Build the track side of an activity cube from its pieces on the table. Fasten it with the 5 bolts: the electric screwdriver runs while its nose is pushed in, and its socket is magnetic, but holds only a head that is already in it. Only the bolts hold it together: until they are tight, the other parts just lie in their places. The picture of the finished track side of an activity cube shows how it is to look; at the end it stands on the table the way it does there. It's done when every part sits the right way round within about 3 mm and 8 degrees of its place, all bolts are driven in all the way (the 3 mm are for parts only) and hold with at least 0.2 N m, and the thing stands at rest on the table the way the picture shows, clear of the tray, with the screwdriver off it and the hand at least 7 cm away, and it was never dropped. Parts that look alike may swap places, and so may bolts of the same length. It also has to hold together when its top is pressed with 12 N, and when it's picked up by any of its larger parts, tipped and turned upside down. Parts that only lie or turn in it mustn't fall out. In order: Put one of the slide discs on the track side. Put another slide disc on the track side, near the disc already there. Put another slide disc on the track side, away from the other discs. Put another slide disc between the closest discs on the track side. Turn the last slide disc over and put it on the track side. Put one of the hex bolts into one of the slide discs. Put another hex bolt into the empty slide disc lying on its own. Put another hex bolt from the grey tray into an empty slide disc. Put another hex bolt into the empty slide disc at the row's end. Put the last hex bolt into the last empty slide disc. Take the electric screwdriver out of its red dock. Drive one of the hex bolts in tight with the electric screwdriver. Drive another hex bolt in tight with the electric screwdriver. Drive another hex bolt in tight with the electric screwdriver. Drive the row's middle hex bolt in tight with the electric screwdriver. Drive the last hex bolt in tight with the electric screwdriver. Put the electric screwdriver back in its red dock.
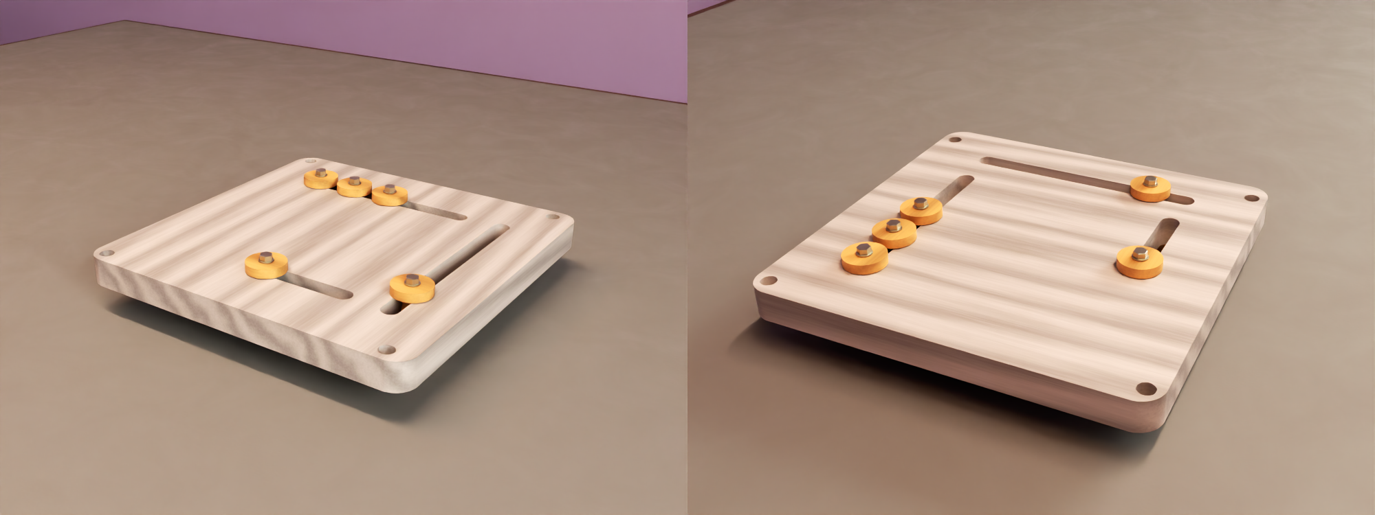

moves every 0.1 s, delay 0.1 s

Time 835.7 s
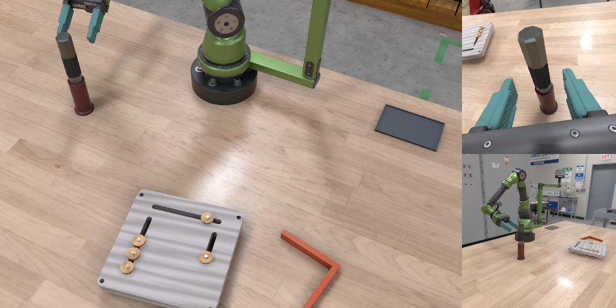C551 R413698493482543411402500520061e464619506

hold
hold
hold
hold
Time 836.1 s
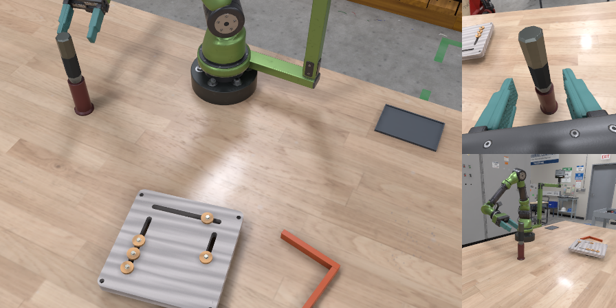C551 R413698493482543411402500520061e464619506

hold
hold
hold
hold
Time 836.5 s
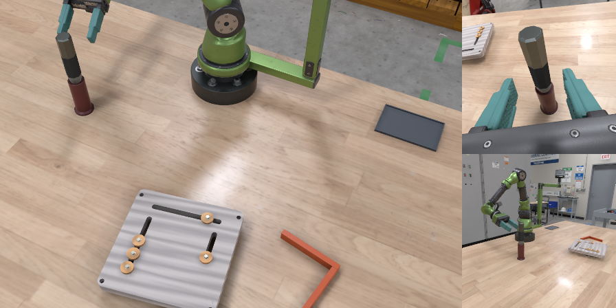C551 R413698493482543411402500520061e464619507

done
